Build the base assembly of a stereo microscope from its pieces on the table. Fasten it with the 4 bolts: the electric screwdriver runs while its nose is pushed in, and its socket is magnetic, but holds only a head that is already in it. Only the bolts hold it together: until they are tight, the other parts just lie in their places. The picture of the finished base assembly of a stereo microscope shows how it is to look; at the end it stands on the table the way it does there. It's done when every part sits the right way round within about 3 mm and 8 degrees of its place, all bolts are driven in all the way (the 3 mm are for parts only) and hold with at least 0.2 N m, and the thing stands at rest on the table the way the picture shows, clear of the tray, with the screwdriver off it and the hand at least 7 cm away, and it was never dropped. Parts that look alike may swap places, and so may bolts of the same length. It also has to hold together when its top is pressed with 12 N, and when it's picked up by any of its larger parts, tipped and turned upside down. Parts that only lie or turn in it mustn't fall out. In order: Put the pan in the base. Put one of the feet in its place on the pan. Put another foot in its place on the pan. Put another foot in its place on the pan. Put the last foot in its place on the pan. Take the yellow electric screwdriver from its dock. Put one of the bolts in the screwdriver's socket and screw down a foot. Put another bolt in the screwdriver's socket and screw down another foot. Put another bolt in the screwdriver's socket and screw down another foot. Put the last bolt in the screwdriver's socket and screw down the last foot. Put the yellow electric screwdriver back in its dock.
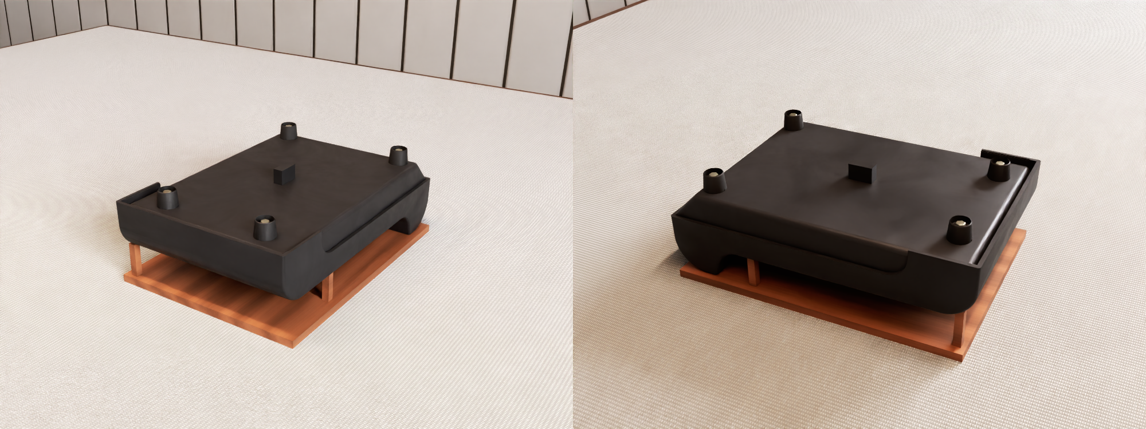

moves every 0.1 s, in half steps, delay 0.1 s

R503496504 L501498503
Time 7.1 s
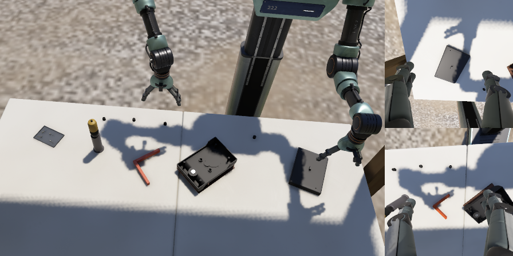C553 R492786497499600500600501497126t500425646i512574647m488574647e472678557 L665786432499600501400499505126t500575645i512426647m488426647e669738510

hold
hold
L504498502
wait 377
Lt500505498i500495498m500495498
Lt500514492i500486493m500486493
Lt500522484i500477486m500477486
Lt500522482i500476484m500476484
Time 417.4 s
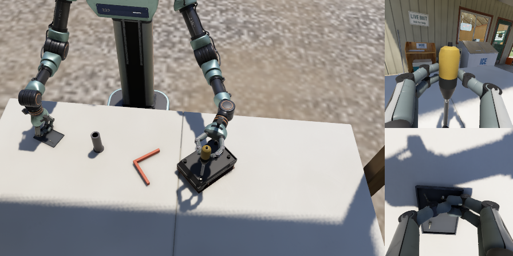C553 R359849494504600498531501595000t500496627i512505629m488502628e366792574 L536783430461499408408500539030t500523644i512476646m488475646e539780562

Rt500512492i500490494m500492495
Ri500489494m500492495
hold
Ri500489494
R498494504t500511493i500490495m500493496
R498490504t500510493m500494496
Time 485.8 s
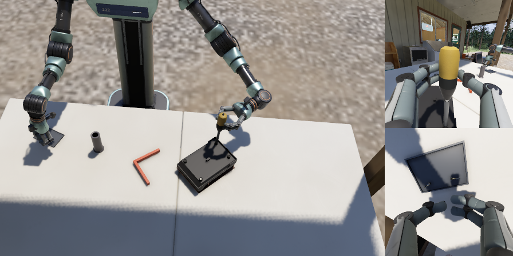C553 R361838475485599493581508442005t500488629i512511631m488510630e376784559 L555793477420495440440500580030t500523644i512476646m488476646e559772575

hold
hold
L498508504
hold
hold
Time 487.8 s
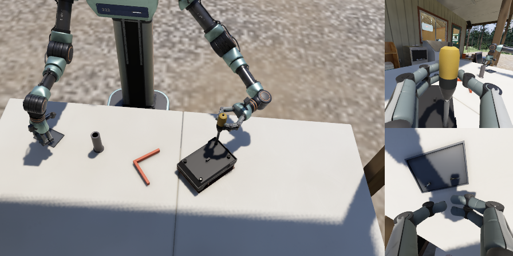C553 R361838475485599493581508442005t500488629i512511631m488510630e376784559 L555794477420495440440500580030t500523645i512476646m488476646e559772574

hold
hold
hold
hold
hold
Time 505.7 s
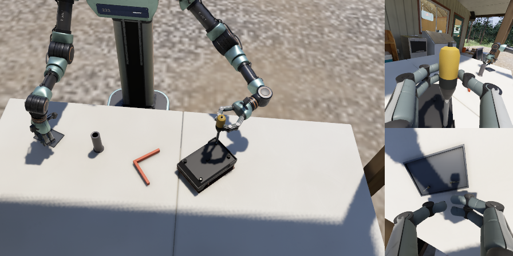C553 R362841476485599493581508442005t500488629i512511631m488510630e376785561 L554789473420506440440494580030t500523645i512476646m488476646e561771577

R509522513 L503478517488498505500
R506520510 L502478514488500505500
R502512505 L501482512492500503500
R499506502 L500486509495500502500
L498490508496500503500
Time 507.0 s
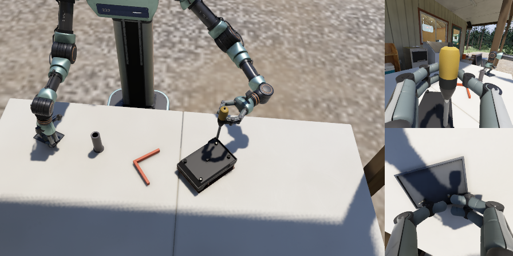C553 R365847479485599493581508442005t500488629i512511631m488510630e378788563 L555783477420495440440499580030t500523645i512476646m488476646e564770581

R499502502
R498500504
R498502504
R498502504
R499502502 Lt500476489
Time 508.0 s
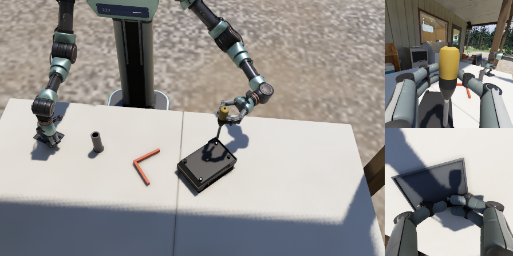C553 R365848479485599493581508442005t500488629i512510630m488510630e378788563 L555783477420495440440499580030t500523644i512475646m488475646e564770581

R497498501
hold
Ri500501501
hold
hold
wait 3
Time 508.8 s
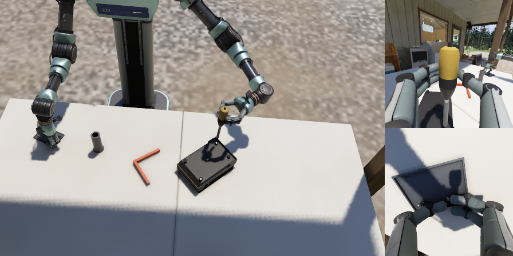C553 R365848479485599493581508442005t500488629i512510630m488510630e378788563 L555783477420495440440499580030t500523644i512475646m488475646e564770581

R496498503
R495498506
R491498509i500501501
R488498510i500501501
R489498508
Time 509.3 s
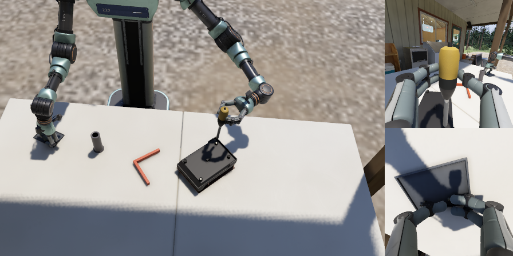C553 R364848480485599493581508442005t500488629i512510631m488510630e378788564 L555783477420495440440499580030t500523644i512475646m488475646e564770581

R489500508
R489500508i500501500
R488500510
R489498508
R489498508i500499499
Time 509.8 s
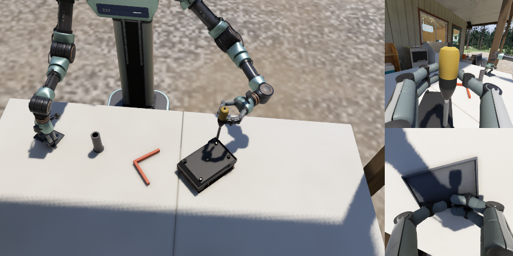C553 R361848481485599493581508442006t500488629i512511631m488510630e376789565 L555783477420495440440499580030t500523644i512475646m488475646e564770581

R489498508
R493490505
R496482503
R499478502
R499476502
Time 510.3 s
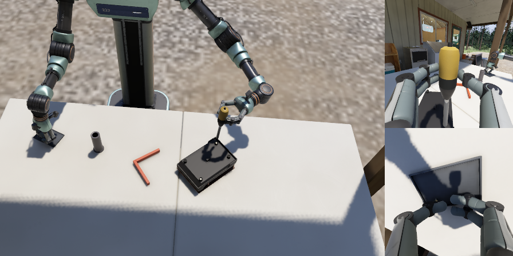C553 R360846482485599493581508442005t500488629i512510630m488510630e375790567 L555783477420495440440499580030t500523644i512475646m488475646e564770581

R502472496502486496500
R506472492504470495500
R511480487507456495500
R514488485510446494500
R513494482508444493500 Lt500477490
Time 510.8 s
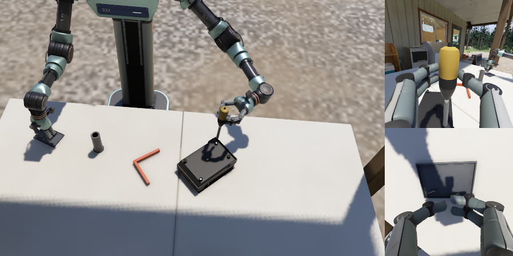C553 R362840480490599494593507464005t500488629i512510630m488510630e374788564 L555783477420495440440499580030t500523644i512475646m488475646e564770581

R511498481508442493500
R512500486508448493500
R511498487508454493500
R508498493504468495500
R504496497502480496500
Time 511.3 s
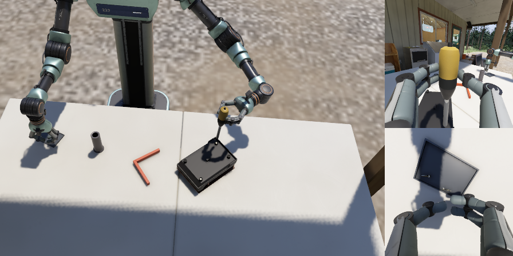C553 R366840475498600499599502512005t500488629i512510630m488510630e374781556 L555783477420495440440499580030t500523644i512475646m488475646e564770581

R500496500501490498500
hold
R498500504
hold
hold
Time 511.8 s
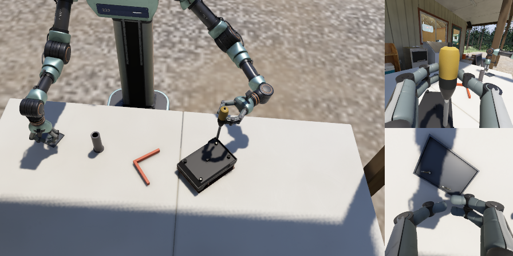C553 R367840475499600500598501518005t500488629i512510630m488510630e374780554 L555783477420495440440499580030t500523644i512475646m488475646e564770581

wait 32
Lt500477491
hold
hold
hold
hold
hold
hold
hold
hold
hold
hold
hold
hold
hold
hold
hold
hold
hold
hold
hold
hold
hold
hold
hold
hold
hold
hold
hold
hold
hold
hold
hold
Lm500521492
hold
hold
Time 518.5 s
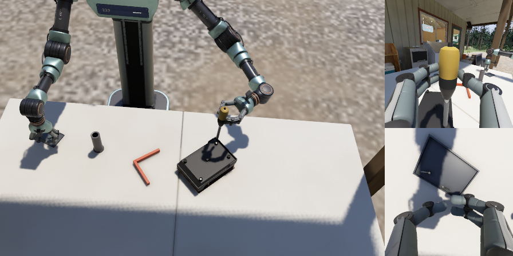C553 R367840475499600500598501518005t500488629i512510630m488510630e374780555 L555783477420495440440499580030t500523644i512476646m488476646e564770581

Lm500520493
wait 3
R498498504500506500500
R497498505500514500500
R496498507501526498500
R493496510501540498500
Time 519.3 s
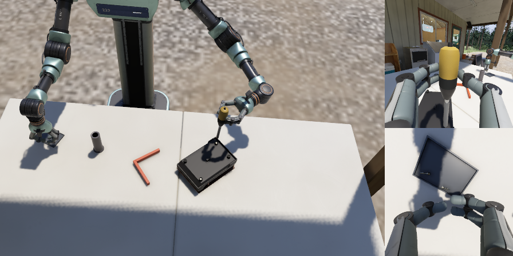C553 R366840475499600500599501513005t500488629i512510630m488510630e374780555 L555783477420495440440499580030t500523644i512476646m488476646e564770581

R492496512503552499500
R493496514503558499500
R493496514503560499500
R492498516503562499500
R490498515504562502500
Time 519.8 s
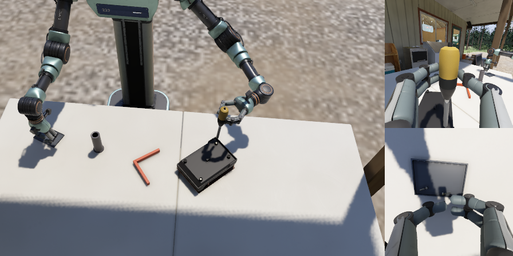C553 R365839478500600502594500465005t500488629i512510630m488510630e373781556 L555783477420495440440499580030t500523644i512476646m488476646e564770581

R490498515504564502500
R490498515504564500500
R492498516504562500500
R493496514504562502500
R492498516504564502500
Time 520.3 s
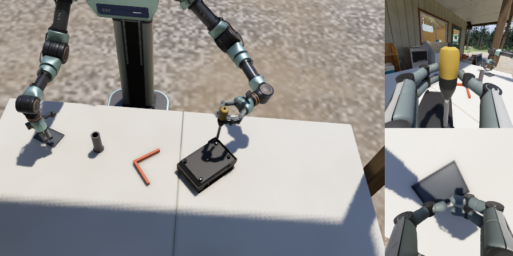C553 R363839481502600505558503419005t500488629i512510630m488510630e371782558 L555783477420495440440499580030t500523644i512476646m488476646e564770581

R490498515504562502500
R490496515504562502500
R490498515505562503500
R489498517505562503500
R489498517505562503500
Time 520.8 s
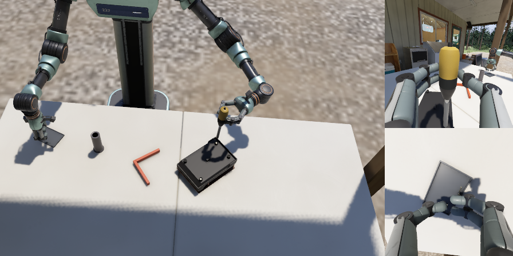C553 R361839485503600508502508400005t500488629i512510630m488510630e369784560 L555783477420495440440499580030t500523644i512476646m488476646e564770581

R489498517505564503500
R492498516505562504500
R492496516506562505500
R491496513506560505500
R491498513506560505500
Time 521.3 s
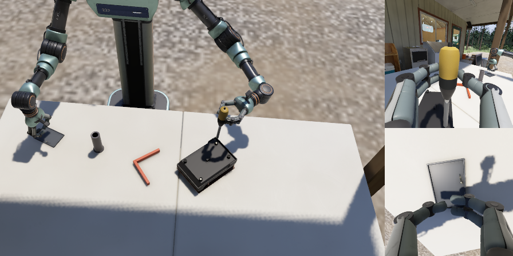C553 R359839489505599511442511420005t500488629i512510630m488510630e367785563 L555783477420495440440499580030t500523644i512476646m488476646e564770581

R493498514506562505500
R493498514506562505500
R491498513506562505500
R491498513506562505500
R491496513504556506500
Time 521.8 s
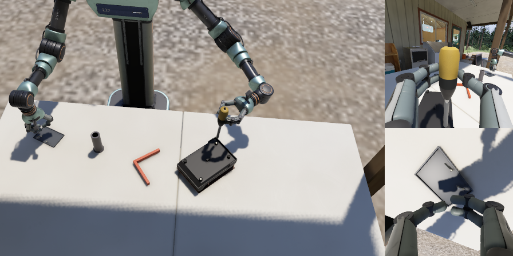C553 R357839492506599513409511460005t500488629i512510630m488510630e365785564 L555783477420495440440499580030t500523644i512476646m488476646e564770581

R493496514504548506500
R495498511505536504500
R496498507504522502500
R498498504502510501500
hold
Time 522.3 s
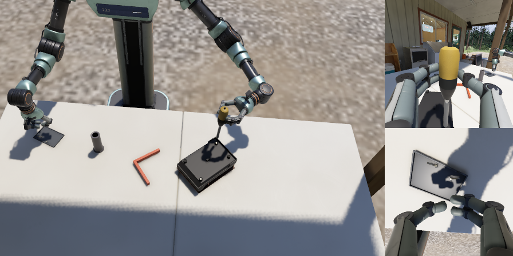C553 R356838495507599514400508499005t500488629i512510630m488510630e363786565 L555783477420495440440499580030t500523644i512476646m488476646e564770581

hold
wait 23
R497500501
R499506497498500499500
R500514491
R498520486
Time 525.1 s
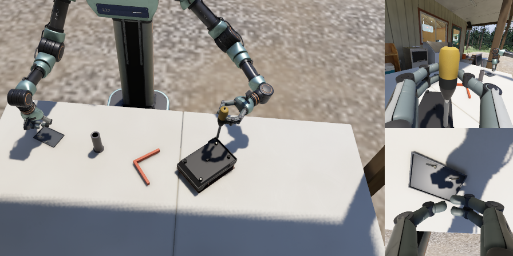C553 R356839494508599514400508500005t500488629i512510630m488510630e364786564 L555783477420495440440499580030t500523644i512476646m488476646e564770581

R494522481
R493522483
R495520491
R497514496
R498508499
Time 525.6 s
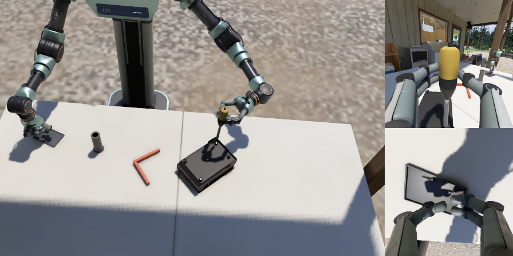C553 R355845490508599514400508500005t500488629i512510630m488510630e365783560 L555783477420495440440499580030t500523644i512476646m488476646e564770581

hold
R499500502
hold
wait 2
R498500504
hold
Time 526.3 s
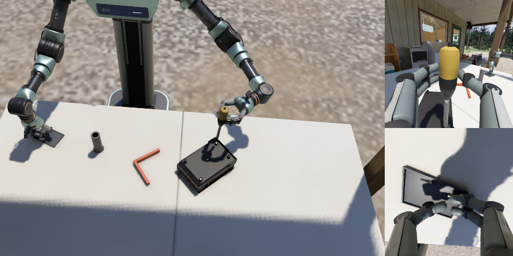C553 R355847489508599514400508500005t500488629i512510630m488510630e365782560 L555783477420495440440499580030t500523644i512476646m488476646e564770581

R498502504
R499502502
R499502502
R499502502
hold
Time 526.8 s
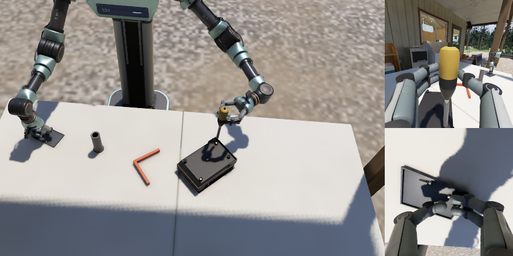C553 R355848489508599514400508500005t500488629i512510630m488510630e365782560 L555783477420495440440499580030t500523644i512476646m488476646e564770581

R499502502
R499502502
R499504502
Ri500501501
R498498504
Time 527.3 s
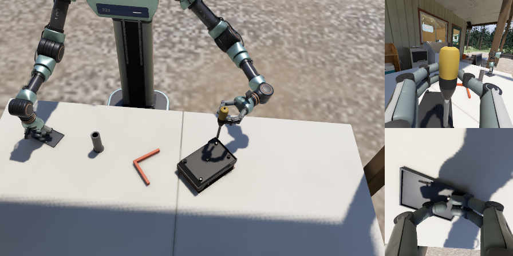C553 R355848489507599514400507500005t500488629i512509629m488510630e366782559 L555783477420495440440499580030t500523644i512476646m488476646e564770581

hold
Ri500501502
Ri500501502
hold
Ri500502502
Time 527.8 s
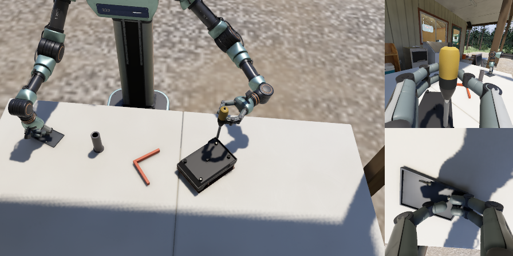C553 R355848489507599514400508500005t500488629i512510630m488510630e365782560 L555783477420495440440499580030t500523644i512476646m488476646e564770581

hold
hold
hold
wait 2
R503500504i500503502
R509500504
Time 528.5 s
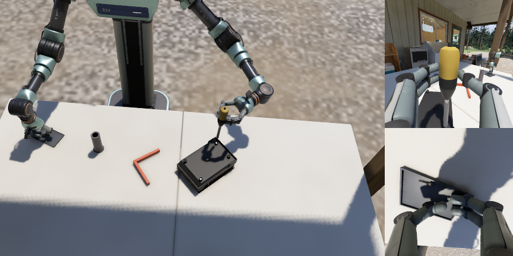C553 R355848489507599514400507500005t500488629i512510631m488510630e365782560 L555783477420495440440499580030t500523644i512476646m488476646e564770581

R512500503
R510500503
R510500503
R511498501
R511498501
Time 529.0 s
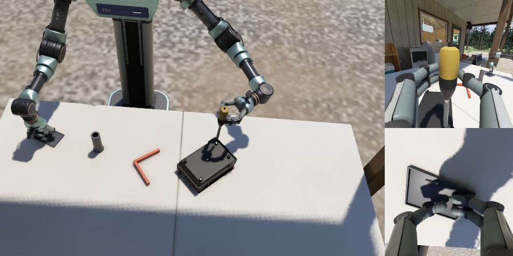C553 R359848489507599514400508500006t500488629i512511631m488510630e367783560 L555783477420495440440499580030t500523644i512476646m488476646e564770581

R512498503i500501501
R512500503
R510498503
R504492502
R498484504i500499500
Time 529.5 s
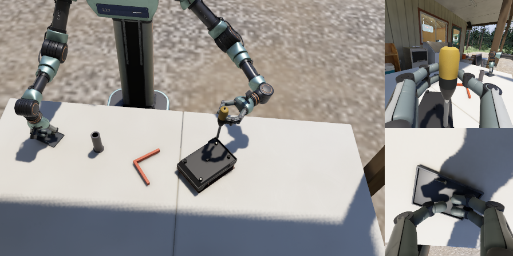C553 R362848489508599514400508500006t500488629i512512632m488510630e369784560 L555783477420495440440499580030t500523644i512476646m488476646e564770581

R496480503i500499499
R494478504
R490470506496492500500i500499499
R486468511492480503500
R480480514488468505500
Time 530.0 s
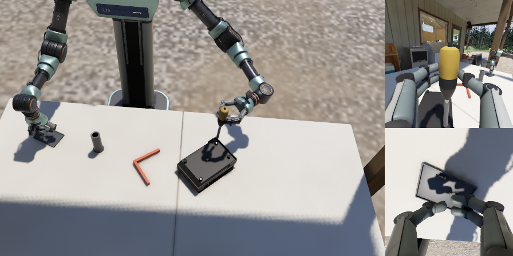C553 R360841490506599512400507495005t500488629i512511631m488510630e368785562 L555783477420495440440499580030t500523644i512476646m488476646e564770581

R475492519486462506500
R476498517486464506500
R480498514488470505500
R486498511491478505500
R492498507494486504500
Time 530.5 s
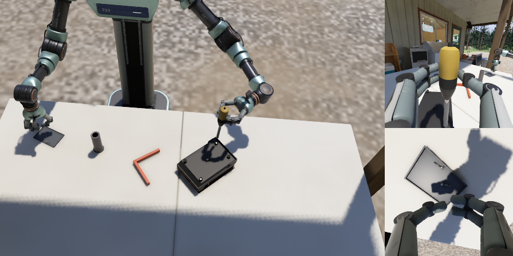C553 R354840494498600500407498463005t500488629i512511631m488510630e364791572 L555783477420495440440499580030t500523644i512476646m488476646e564770581

hold
hold
hold
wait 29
R497500501
R499504497500496500500
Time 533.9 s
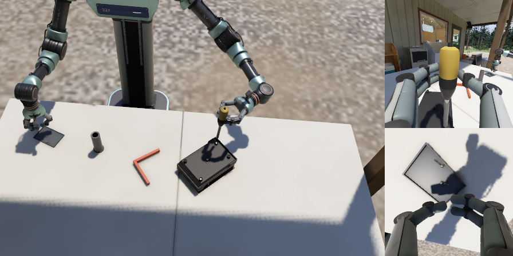C553 R354840494497600499408497461005t500488629i512511631m488510630e364791573 L555783477420495440440499580030t500523644i512476646m488476646e564770581

R504508493502490501500
R506514487504484502500
R508516484504480502500
R507520486504482502500
R504522487502486501500
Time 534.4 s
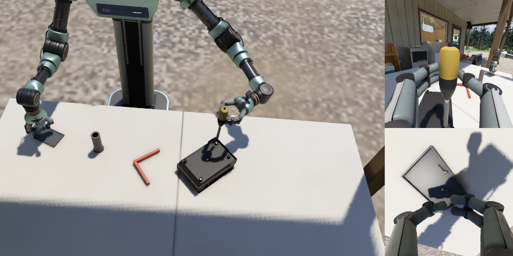C553 R356844490496600502415497448005t500488629i512511631m488510630e368789568 L555783477420495440440499580030t500523644i512476646m488476646e564770581

R501520494500492500500
R503514499500496500500
R501510503
R498504504
R496502503
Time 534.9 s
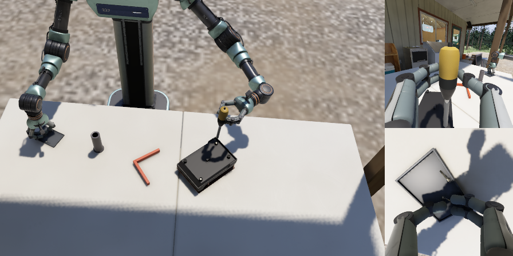C553 R357848489496600502417498445005t500488629i512511631m488510630e369789567 L555783477420495440440499580030t500523644i512476646m488476646e564770581

hold
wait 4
R498500504
R498502504500498500500
R498502504
R498502504
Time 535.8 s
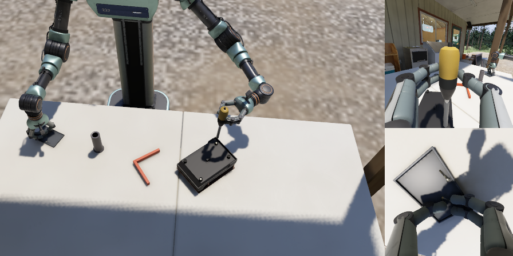C553 R356849489495600502417497444005t500488629i512511631m488510630e369789567 L555783477420495440440499580030t500523644i512476646m488476646e564770581

R498502504
R498502504
R496502503
hold
R499498502
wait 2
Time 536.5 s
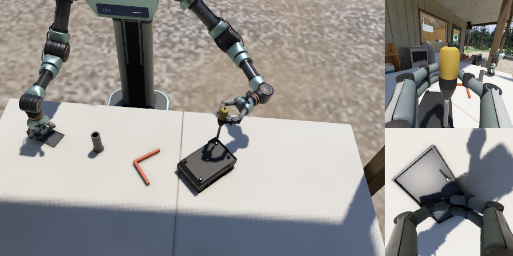C553 R356849489495600502417497444005t500488629i512510630m488510630e369789567 L555783477420495440440499580030t500523644i512476646m488476646e564770581

R496498503
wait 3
Rt500505500i500495500m500495500
R499500502
Ri500495500m500495500
Ri500499500m500499500
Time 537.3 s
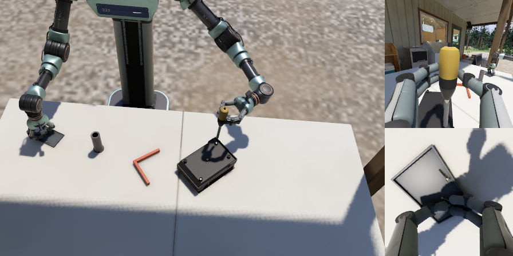C553 R356849489495600502417497444000t500491629i512508630m488507631e369789567 L555783477420495440440499580030t500523644i512476646m488476646e564770581

Rt500504497i500496498m500496498 Lt500476490
Rt500510493i500492495m500491495
Rt500514490i500488493m500488492
Rt500511492i500491494m500491494
Rt500509494i500492496m500494496
